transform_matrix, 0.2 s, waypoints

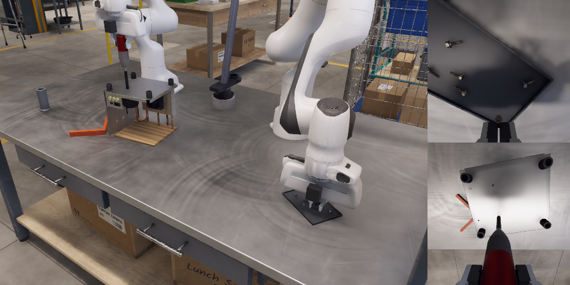R 436 -116 1107, -1 0 -100, 0 100 0, 34. L 486 624 801, 0 0 -100, -4 100 0, 2. Camera 1266 853 1408, -71 -51 -48, -58 81 0
right matrix: -1.000 0.001 -0.006 0.436 0.001 1.000 -0.005 -0.116 0.006 -0.005 -1.000 1.107; gripper: 0.034
left matrix: -0.999 -0.041 0.004 0.486 -0.041 0.999 0.003 0.624 -0.004 0.002 -1.000 0.801; gripper: 0.002

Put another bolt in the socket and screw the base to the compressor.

right matrix: -1.000 0.001 -0.006 0.436 0.001 1.000 -0.003 -0.116 0.006 -0.003 -1.000 1.104; gripper: 0.000
left matrix: -0.998 -0.059 0.002 0.485 -0.059 0.998 -0.010 0.619 -0.002 -0.010 -1.000 0.816; gripper: 0.000
